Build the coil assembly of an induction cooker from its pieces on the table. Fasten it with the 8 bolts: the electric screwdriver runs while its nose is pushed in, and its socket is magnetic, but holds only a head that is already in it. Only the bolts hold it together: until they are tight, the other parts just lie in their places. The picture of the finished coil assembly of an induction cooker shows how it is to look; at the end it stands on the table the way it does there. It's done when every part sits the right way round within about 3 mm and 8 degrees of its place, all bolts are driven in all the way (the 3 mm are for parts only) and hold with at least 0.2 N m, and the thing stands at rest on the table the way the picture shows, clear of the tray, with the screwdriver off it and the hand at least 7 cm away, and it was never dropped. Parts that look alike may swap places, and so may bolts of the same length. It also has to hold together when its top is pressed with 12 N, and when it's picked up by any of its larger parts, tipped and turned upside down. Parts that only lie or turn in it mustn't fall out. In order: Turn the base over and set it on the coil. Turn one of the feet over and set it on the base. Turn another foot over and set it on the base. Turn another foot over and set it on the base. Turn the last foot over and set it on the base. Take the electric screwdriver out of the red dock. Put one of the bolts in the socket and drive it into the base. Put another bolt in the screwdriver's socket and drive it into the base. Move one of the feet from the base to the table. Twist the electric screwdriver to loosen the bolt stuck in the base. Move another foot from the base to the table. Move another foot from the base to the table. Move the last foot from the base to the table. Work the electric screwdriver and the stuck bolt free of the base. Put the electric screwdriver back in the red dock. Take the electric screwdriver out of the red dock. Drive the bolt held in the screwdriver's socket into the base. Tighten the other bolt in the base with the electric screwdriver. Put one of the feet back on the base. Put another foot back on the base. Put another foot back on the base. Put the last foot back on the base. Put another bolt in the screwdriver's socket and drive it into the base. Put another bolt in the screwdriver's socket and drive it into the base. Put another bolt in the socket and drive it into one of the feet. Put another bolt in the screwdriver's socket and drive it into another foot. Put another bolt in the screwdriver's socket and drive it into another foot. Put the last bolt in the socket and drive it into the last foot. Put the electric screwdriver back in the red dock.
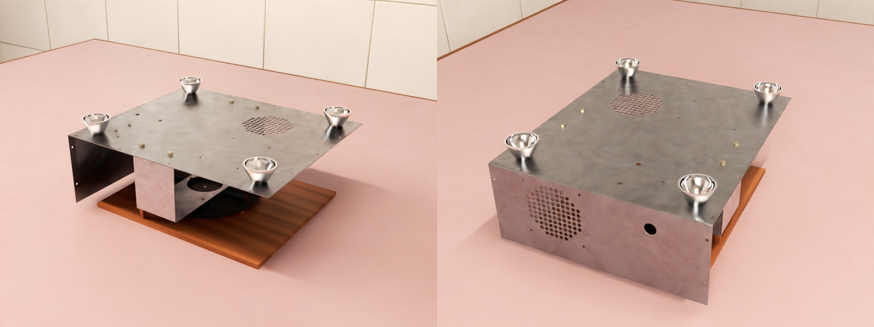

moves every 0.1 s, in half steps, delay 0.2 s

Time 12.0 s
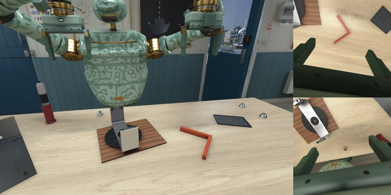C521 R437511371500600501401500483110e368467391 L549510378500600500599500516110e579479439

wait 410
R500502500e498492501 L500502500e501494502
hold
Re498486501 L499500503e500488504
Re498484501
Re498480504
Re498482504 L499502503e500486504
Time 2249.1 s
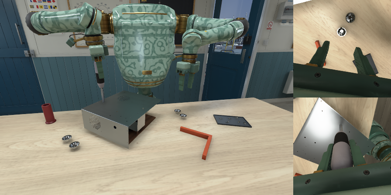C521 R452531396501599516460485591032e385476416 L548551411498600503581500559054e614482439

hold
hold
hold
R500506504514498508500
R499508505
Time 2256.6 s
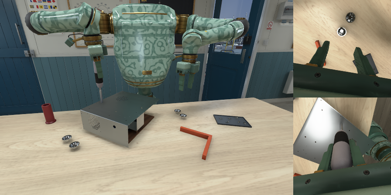C521 R451531397503599515459487590031e384476418 L548551411498600503581500559054e614482439

R503494501500500500500
hold
R501494502499500498500
hold
R501494502497500499500
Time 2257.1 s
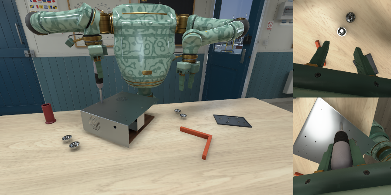C521 R451531397502599515459487590030e383476418 L548551411498600503580500559054e614482439

hold
hold
R500492500499500498500
R500494500
R501494502
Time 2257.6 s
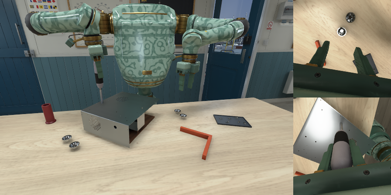C521 R451531397503599514459488591031e383476418 L548551411498600503580500559054e614482439

hold
hold
hold
hold
hold
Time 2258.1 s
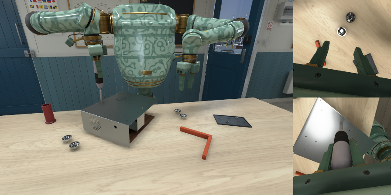C521 R451531397503599514459488591030e383476418 L548551411498600503580500559054e614482439

hold
R500496500500500500529
hold
hold
hold
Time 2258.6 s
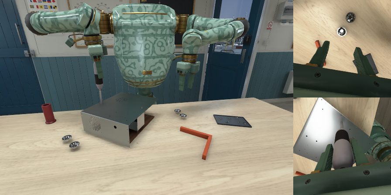C521 R451531397503599513459489591060e383476418 L548551411498600503580500559054e614482439

hold
hold
hold
R501498502
hold
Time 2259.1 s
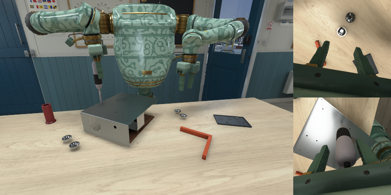C521 R451531397503599514459489591060e383476418 L548551411498600503580500559054e614482439

hold
hold
hold
hold
hold
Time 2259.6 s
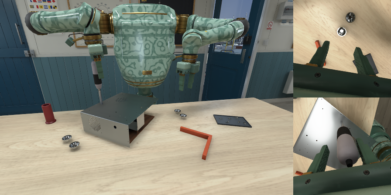C521 R451531397503599514459489591060e383476418 L548551411498600503580500559054e614482439

hold
hold
hold
hold
hold
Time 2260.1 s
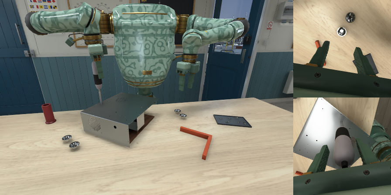C521 R451531397503599514459489591060e383476418 L548551411498600503580500559054e614482439

hold
hold
hold
hold
hold
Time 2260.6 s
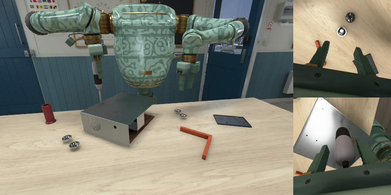C521 R451531397503599514459489591060e383476418 L548551411498600503580500559054e614482439

hold
hold
hold
hold
hold
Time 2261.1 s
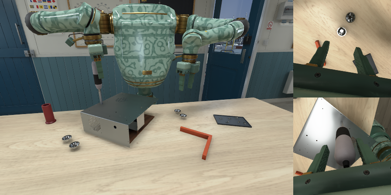C521 R451531397503599514459489591060e383476418 L548551411498600503580500559054e614482439

hold
hold
hold
hold
hold
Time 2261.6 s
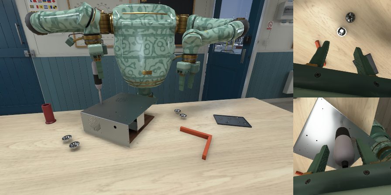C521 R451531397503599514459489591060e383476418 L548551411498600503580500559054e614482439

hold
hold
hold
hold
hold
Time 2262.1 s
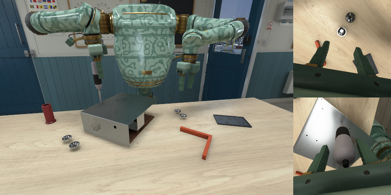C521 R451531397503599514459489591060e383476418 L548551411498600503580500559054e614482439

hold
hold
hold
hold
hold
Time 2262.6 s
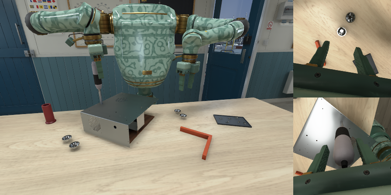C521 R451531397503599514459489591060e383476418 L548551411498600503580500559054e614482439

hold
hold
hold
hold
hold
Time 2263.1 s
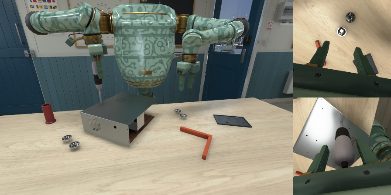C521 R451531397503599514459489591060e383476418 L548551411498600503580500559054e614482439

hold
hold
hold
hold
hold
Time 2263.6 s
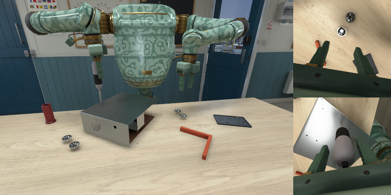C521 R451531397503599514459489591060e383476418 L548551411498600503580500559054e614482439

hold
hold
hold
hold
hold
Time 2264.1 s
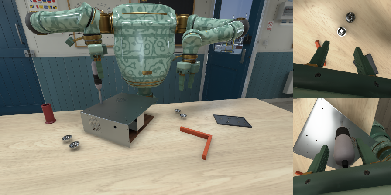C521 R451531397503599514459489591060e383476418 L548551411498600503580500559054e614482439

hold
hold
hold
hold
hold
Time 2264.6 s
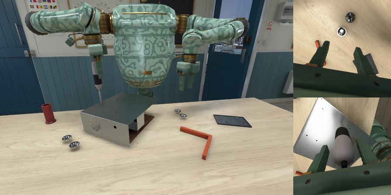C521 R451531397503599514459489591060e383476418 L548551411498600503580500559054e614482439

hold
hold
hold
hold
hold
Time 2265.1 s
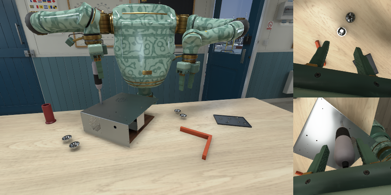C521 R451531397503599514459489591060e383476418 L548551411498600503580500559054e614482439

hold
hold
hold
hold
hold
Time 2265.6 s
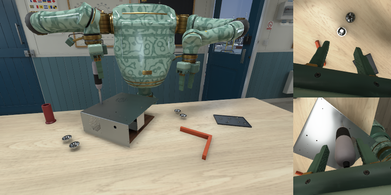C521 R451531397503599514459489591060e383476418 L548551411498600503580500559054e614482439

hold
hold
hold
hold
hold
